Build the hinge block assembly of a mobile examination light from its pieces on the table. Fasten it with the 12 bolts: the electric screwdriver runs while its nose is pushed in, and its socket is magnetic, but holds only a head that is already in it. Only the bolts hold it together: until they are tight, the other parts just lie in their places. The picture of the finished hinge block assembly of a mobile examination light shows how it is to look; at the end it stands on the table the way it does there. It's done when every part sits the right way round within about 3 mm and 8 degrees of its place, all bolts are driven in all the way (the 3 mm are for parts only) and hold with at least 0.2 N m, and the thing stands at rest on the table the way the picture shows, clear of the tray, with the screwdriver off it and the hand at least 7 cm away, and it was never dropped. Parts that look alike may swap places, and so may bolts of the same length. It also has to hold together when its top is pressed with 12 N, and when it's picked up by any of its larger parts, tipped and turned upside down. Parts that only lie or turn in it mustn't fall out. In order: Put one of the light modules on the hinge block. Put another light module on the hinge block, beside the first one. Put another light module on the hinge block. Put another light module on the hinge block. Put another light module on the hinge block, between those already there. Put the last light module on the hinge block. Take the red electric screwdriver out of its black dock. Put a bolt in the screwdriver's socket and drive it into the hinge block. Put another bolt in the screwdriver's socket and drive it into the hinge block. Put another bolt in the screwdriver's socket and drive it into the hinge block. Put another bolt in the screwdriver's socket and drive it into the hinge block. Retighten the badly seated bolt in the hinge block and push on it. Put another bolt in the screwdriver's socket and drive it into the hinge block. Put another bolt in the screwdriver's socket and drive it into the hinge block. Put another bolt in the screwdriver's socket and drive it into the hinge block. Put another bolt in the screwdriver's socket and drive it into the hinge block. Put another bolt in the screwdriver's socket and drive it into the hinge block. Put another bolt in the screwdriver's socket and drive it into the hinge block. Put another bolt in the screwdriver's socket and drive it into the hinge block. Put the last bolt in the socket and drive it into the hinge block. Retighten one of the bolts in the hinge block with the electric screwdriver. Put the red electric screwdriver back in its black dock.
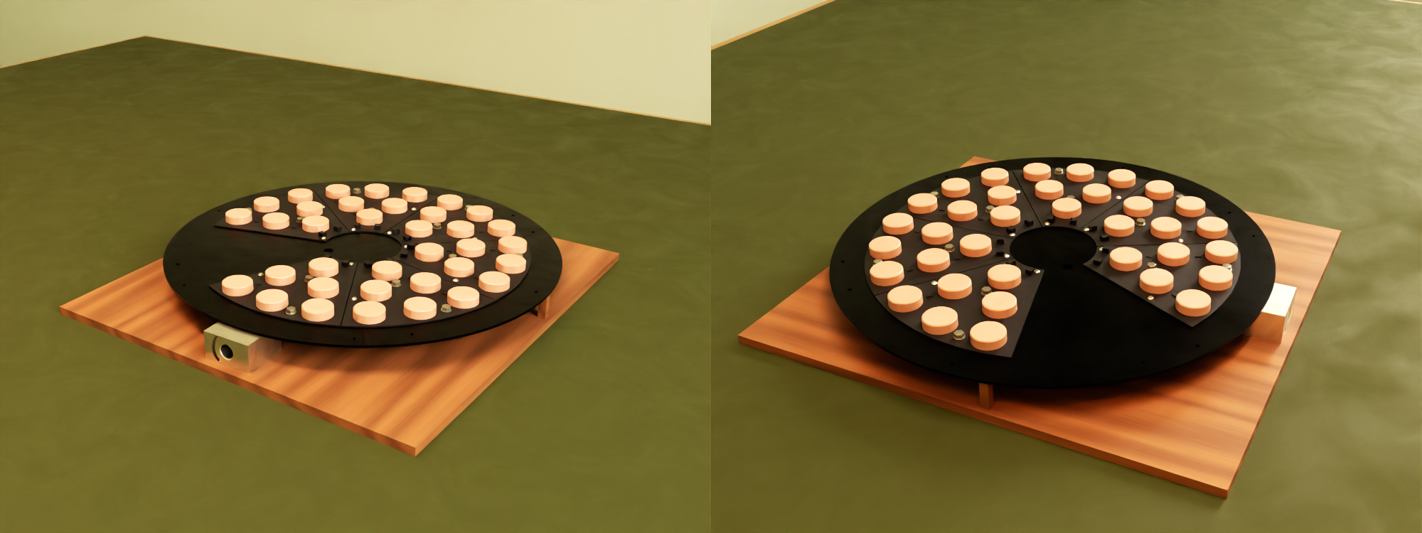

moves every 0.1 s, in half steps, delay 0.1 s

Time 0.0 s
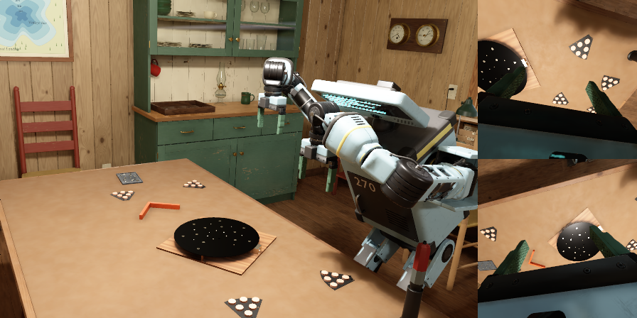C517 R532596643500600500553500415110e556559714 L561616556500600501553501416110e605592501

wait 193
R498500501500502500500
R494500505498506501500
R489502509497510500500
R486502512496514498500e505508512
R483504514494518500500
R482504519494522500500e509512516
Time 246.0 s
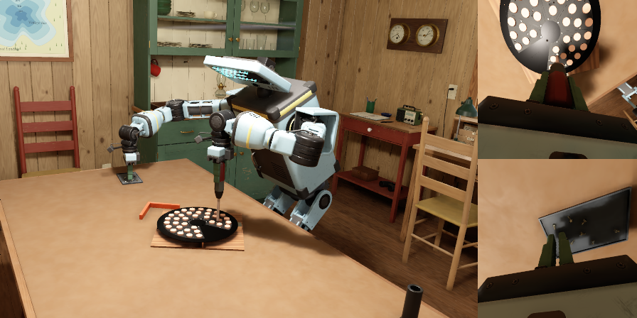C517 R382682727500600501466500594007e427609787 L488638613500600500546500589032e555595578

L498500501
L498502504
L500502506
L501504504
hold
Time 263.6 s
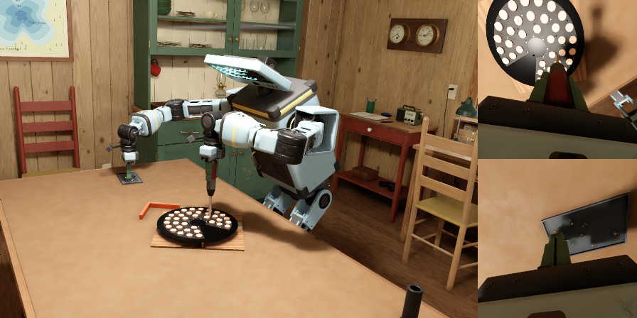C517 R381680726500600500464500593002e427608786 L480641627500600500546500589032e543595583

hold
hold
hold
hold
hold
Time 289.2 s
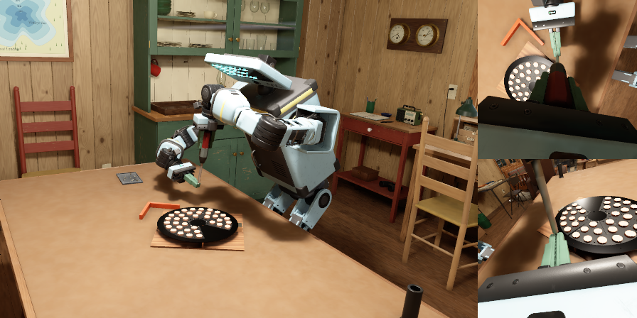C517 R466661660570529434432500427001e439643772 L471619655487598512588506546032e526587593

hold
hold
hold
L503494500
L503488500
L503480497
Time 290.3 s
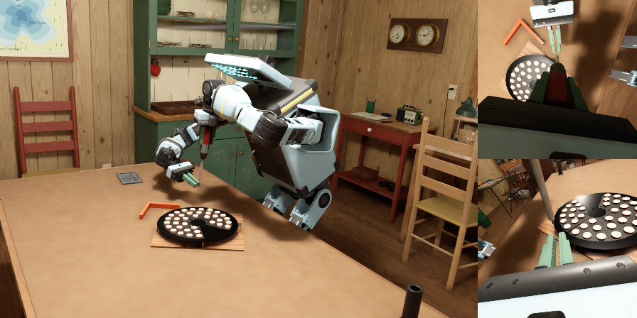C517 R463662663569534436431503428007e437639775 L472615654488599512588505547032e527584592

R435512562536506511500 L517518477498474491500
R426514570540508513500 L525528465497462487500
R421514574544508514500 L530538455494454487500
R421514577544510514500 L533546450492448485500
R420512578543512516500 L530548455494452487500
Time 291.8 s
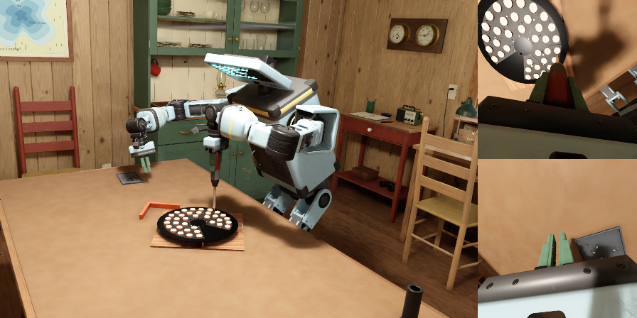C517 R400671726520598499404520482007e429607791 L483636638501600500547500589032e537592585

R421512577532516528500
R430518563527514524500
R446528550521512518500
R465538533515508514500
R483540517508504509500
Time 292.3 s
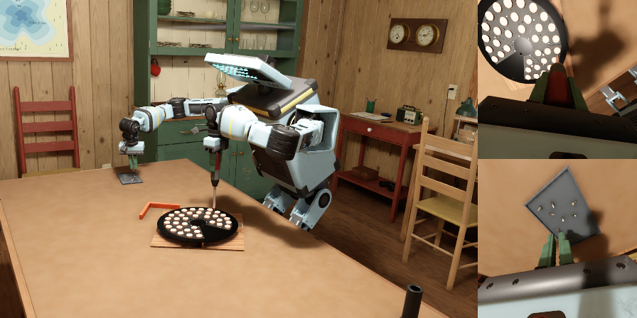C517 R382676744502597522400502498007e429608790 L483636638501600500547500589032e537592585

R494530505
R497520500
hold
hold
R502500499
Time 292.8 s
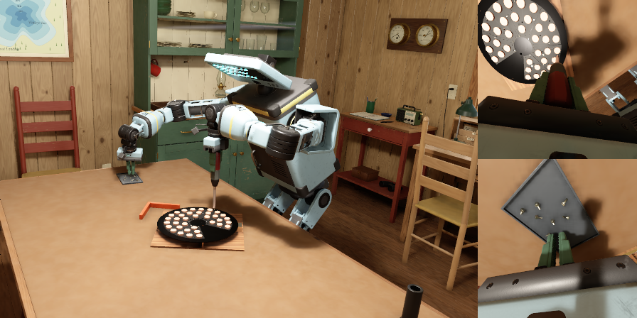C517 R380682745499597525400499499007e429610789 L483636638501600500547500588032e537592585

hold
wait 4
L501500502
L503504500
L503506500
L503506500500500503500
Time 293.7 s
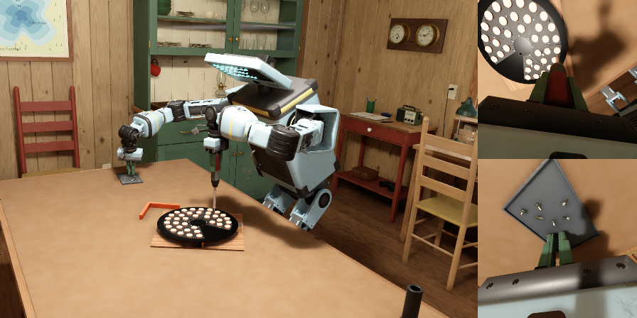C517 R380682745499597524400499499007e429610789 L483637638501600500547500589032e538593585

L503508500
L503508500
L502506499
L500506500
L500506500
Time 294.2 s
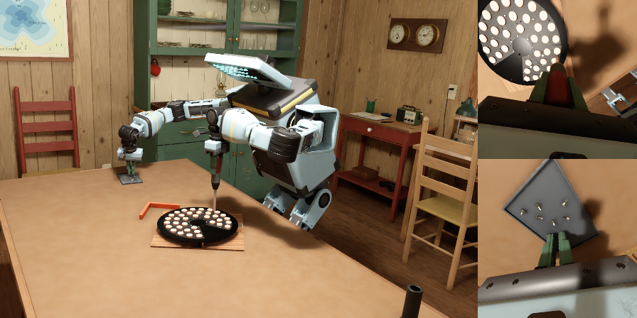C517 R380682745499597524400499499007e429610789 L484640638500600500546500589032e538594585

L500498500
hold
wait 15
R500500500503500500500 L500500500
R500502500508500501500 L500502500
R500504497513500499500 L501506502
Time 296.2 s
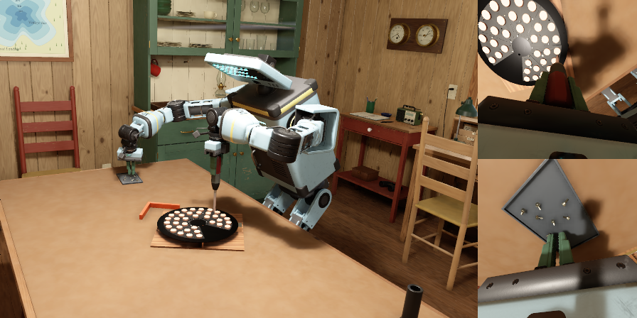C517 R380682745499597526400499499007e429610787 L484640638500600500547500589032e538594585

R500504497516500500500 L501510502
R500502497518500500500 L500512500
R500504497518500500500 L500512500
R500504494514498501500
R500504494511498501500
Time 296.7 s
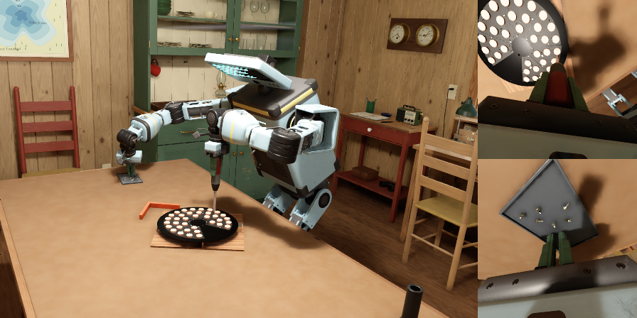C517 R381683744499591540400500499007e427611779 L484641639499600499546501589032e538595585

R500506497
R500508494
R499508493 L500510500
R499506493
R499506496
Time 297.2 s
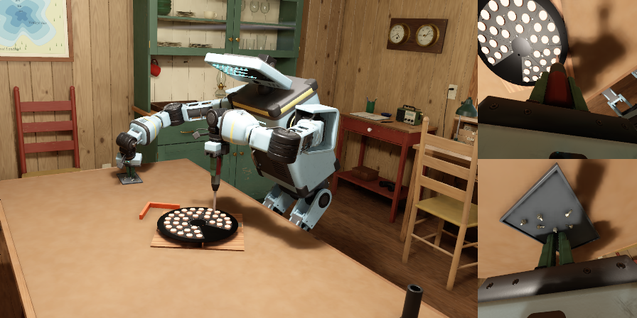C517 R381684743499590544400500498007e427612776 L484641639500600499546501589032e538595585

R499504496
L500512500
hold
hold
R500502497500500500503
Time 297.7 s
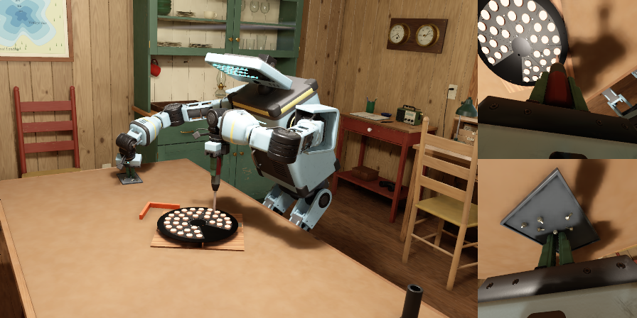C517 R381685742499590544400500498007e427613776 L484641639499600499546501589032e538595585

R500502497500500500503
R500502497500500500497 L500514500
hold
hold
hold
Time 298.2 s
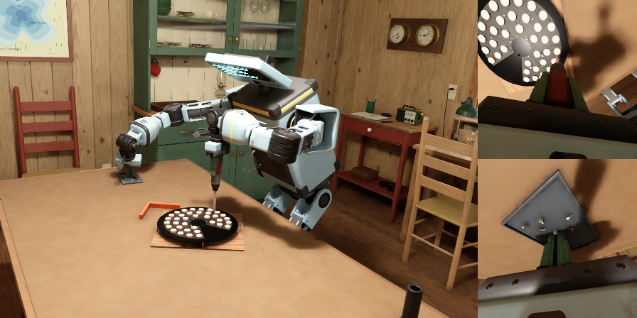C517 R381685742499590544400500499003e427613775 L484641639499600499546501589032e538595585

hold
hold
R499502498500500500495 L502516499
hold
hold
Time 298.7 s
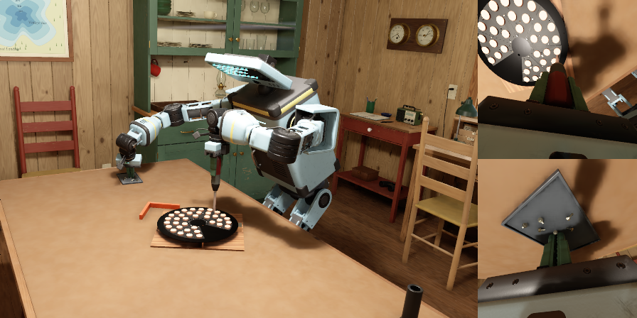C517 R381685742499590544400500499002e427613775 L484641639499600499546501589032e538595585

hold
L500516500
hold
hold
R500492500
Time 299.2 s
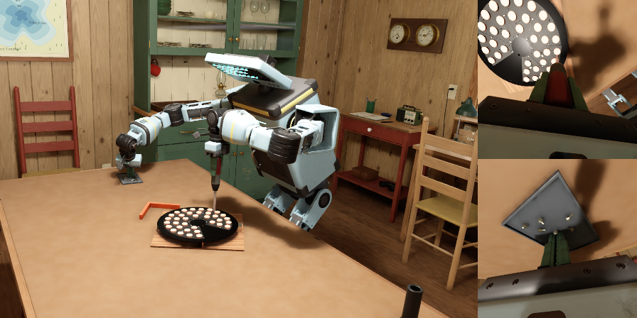C517 R381685742499590544400500499002e427613775 L484641639499600499546501589032e538595585

R500482500
R497474500
R497476500
R500484500
hold
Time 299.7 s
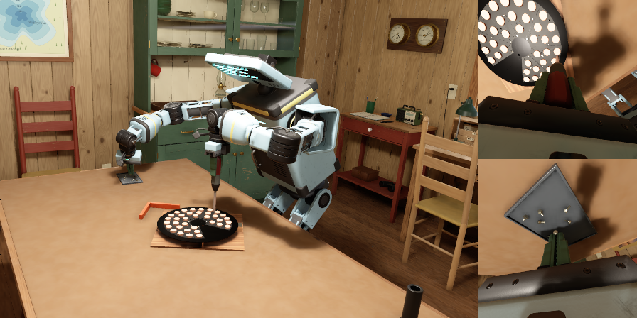C517 R381679742499590544400499499002e426610777 L484641639499600499546501589032e538595585

hold
hold
hold
hold
hold
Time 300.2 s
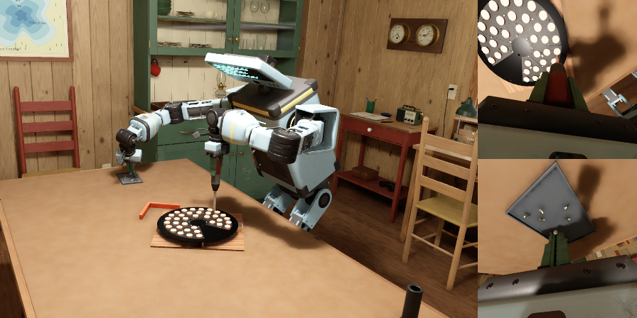C517 R381679742499590544400500499002e426610777 L484641639499600499546501589032e538595585

hold
L500518500
hold
hold
L502520499
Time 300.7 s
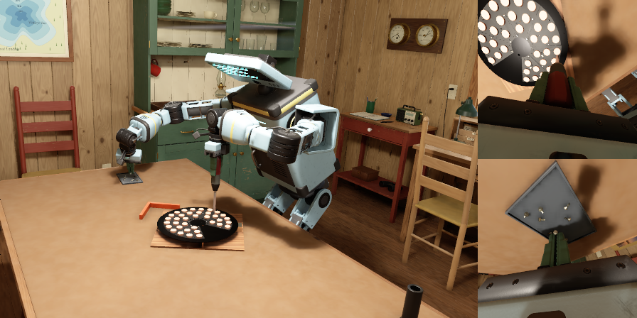C517 R381679742499590544400500499002e426610777 L484641639500600499546501589032e538595585

hold
hold
hold
hold
hold
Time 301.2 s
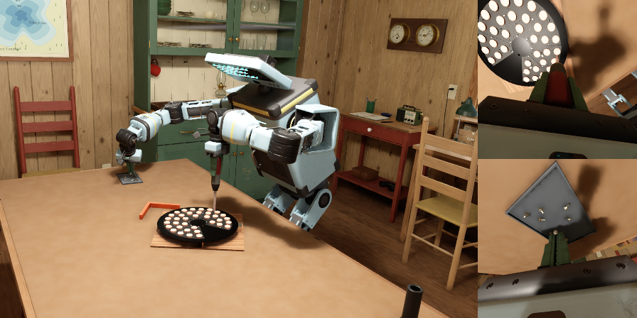C517 R381679742499590544400500499002e426610777 L484641639499600499546501589032e538595585

hold
hold
hold
hold
hold
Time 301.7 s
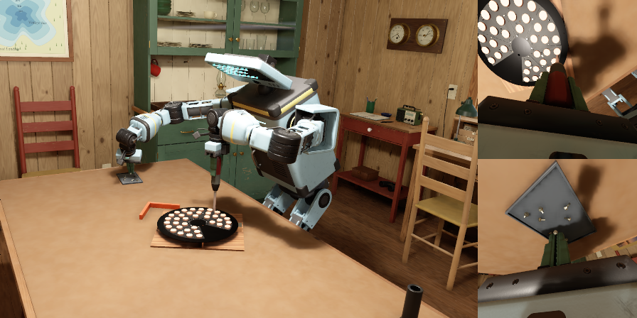C517 R381679742499590544400500499002e426610777 L484641639499600499546501589032e538595585

hold
hold
hold
hold
hold
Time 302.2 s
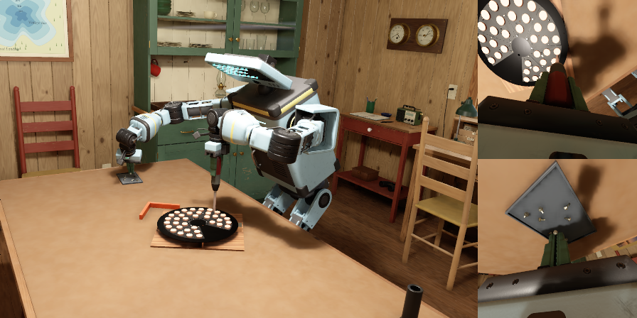C517 R381679742499590544400500499002e426610777 L484641639499600499546501589032e538595585

hold
hold
hold
hold
hold
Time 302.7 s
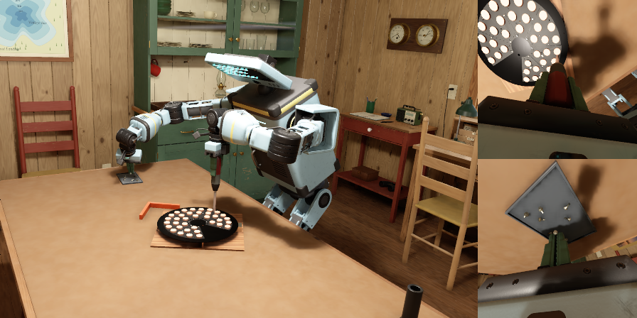C517 R381679742499590544400500499002e426610777 L484641639499600499546501589032e538595585

hold
hold
hold
hold
hold
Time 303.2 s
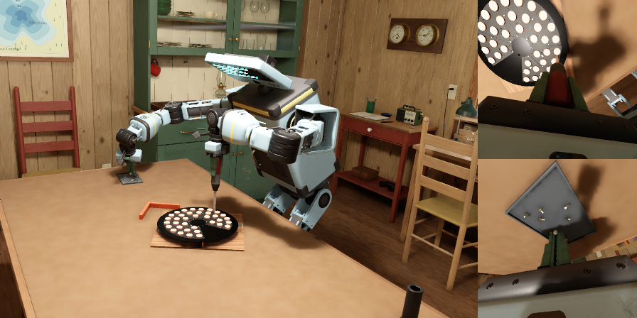C517 R381679742499590544400500499002e426610777 L484641639499600499546501589032e538595585

hold
hold
hold
hold
hold
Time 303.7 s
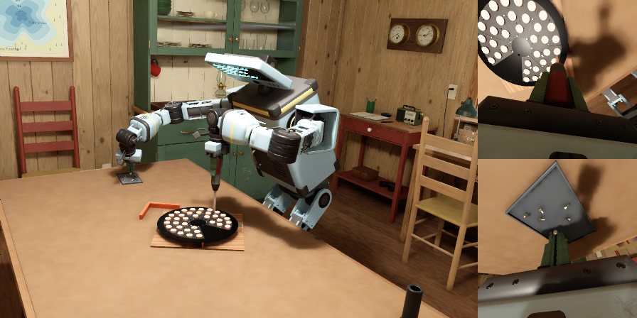C517 R381679742499590544400500499002e426610777 L484641639499600499546501589032e538595585

hold
hold
hold
hold
hold
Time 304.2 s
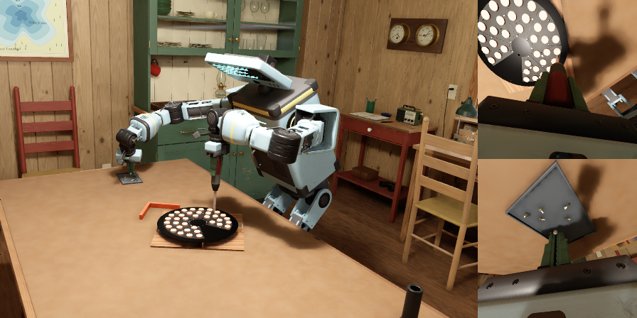C517 R381679742499590544400500499002e426610777 L484641639499600499546501589032e538595585

L500522500
hold
hold
hold
hold
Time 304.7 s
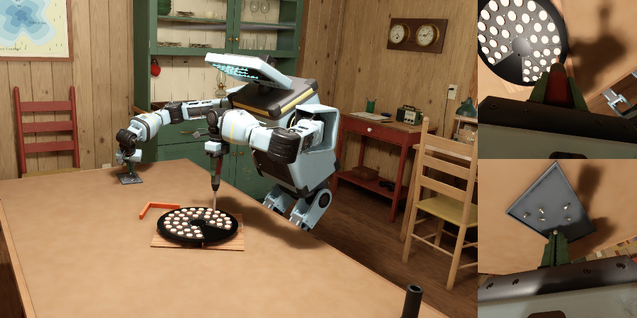C517 R381679742499590544400500499002e426610777 L484641639499600499546501589032e538595585

hold
hold
hold
hold
hold
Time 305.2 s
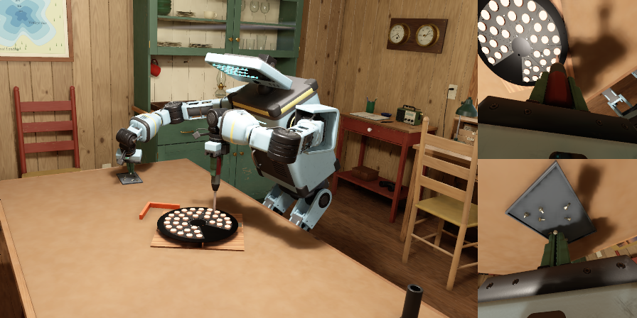C517 R381679742499590544400500499002e426610777 L484641639499600499546501589032e538595585

hold
hold
hold
hold
hold
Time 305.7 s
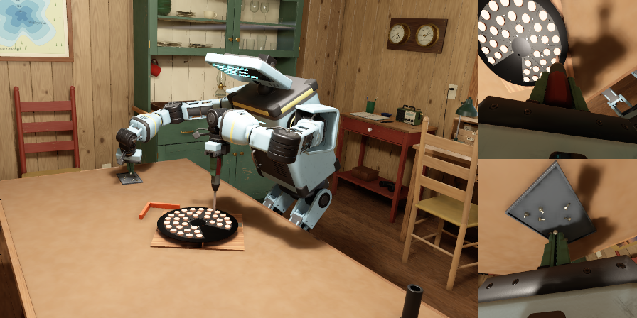C517 R381679742499590544400500499002e426610777 L484641639499600499546501589032e538595585

hold
hold
hold
hold
hold
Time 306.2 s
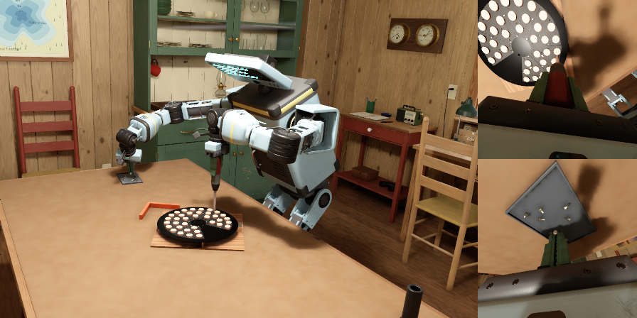C517 R381679742499590544400500499002e426610777 L484641639499600499546501589032e538595585

L502524499
hold
hold
hold
hold
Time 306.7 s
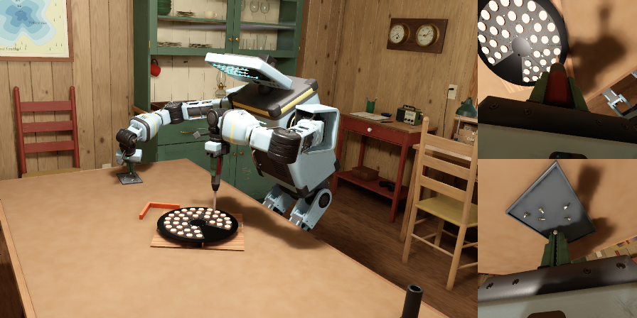C517 R381679742499590544400500499002e426610777 L484641639499600499546501589032e538595585

hold
hold
hold
hold
hold
